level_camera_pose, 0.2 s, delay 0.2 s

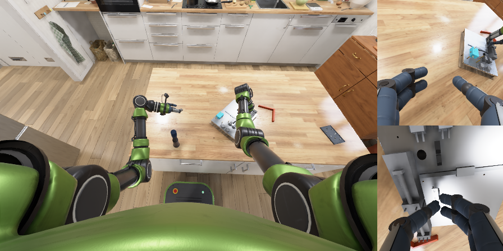R 409 780 550, 15 98 16, -68 -1 73, 0, tips 0 -7 145, 12 7 146, -12 7 146. L -72 655 503, 59 65 47, 76 -26 -59, 40, tips 0 29 146, 12 -28 146, -12 -28 147. Base. Camera 876, 0 87 50, 100 0 0
R602695387515598516432499573000t500500500i500500500m500500500 L482664376559565547576474441040t500500500i500500500m500500500 B500500500

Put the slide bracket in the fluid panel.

R602697387515598516432499573000t500506497i500494498m500494497
